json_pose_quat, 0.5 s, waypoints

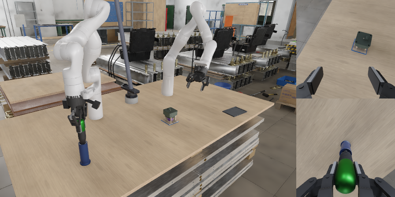R 443 -576 197, 2 2 -100, 67 -74 0, 32. L 444 182 200, 17 -65 -74, -97 -26 0, 85. Camera 1218 -855 645, -71 59 -38, 64 77 1
{"right": {"position": [0.443, -0.576, 0.197], "rotation": [0.006, -0.933, -0.361, -0.016], "gripper": 0.032}, "left": {"position": [0.444, 0.182, 0.200], "rotation": [0.218, 0.741, -0.568, 0.284], "gripper": 0.085}}

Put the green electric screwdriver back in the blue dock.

{"right": {"position": [0.443, -0.576, 0.190], "gripper": 0.023}}
